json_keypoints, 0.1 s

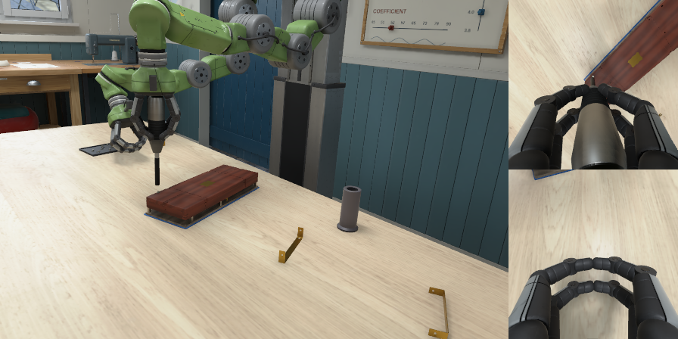R 573 -77 43, 0 59 -81, 100 0 0, 0, tips 18 -6 130, 18 6 130, -18 7 130, -18 -6 130. L 678 277 188, -1 0 -100, -87 49 1, 11, tips 20 14 144, 18 -13 144, -18 -11 144, -18 15 144. Base. Camera 1110 1116 423, -62 -71 -32, -76 64 5
{"right": {"points": [573.0, -147.5, 140.4, 563.4, -77.1, 43.2, 583.4, -77.1, 43.3], "thumb": [18.4, -6.0, 129.9], "index": [18.4, 5.6, 130.2], "middle": [-18.4, 6.6, 130.3], "ring": [-18.4, -6.2, 130.1]}, "left": {"points": [679.6, 277.0, 308.0, 664.7, 284.6, 188.2, 691.6, 269.5, 187.8], "thumb": [20.4, 13.9, 143.9], "index": [18.4, -13.0, 143.6], "middle": [-18.4, -11.1, 143.9], "ring": [-18.4, 14.6, 144.2]}, "base": [0.0, 0.0, 0.000]}

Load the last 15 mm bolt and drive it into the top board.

{"right": {"points": [572.3, -147.3, 148.6, 562.4, -76.8, 51.5, 582.4, -76.8, 51.5], "thumb": [18.4, -4.6, 128.8], "index": [18.4, 3.3, 129.7], "middle": [-18.4, 3.2, 128.6], "ring": [-18.4, -4.1, 128.5]}, "left": {"points": [678.3, 276.4, 314.1, 668.1, 281.4, 194.2, 685.5, 271.6, 194.0], "thumb": [18.8, -0.6, 137.0], "index": [22.4, 10.3, 131.8], "middle": [-18.4, 11.8, 131.2], "ring": [-18.4, -10.4, 132.0]}, "base": [-0.1, -0.1, 0.000]}
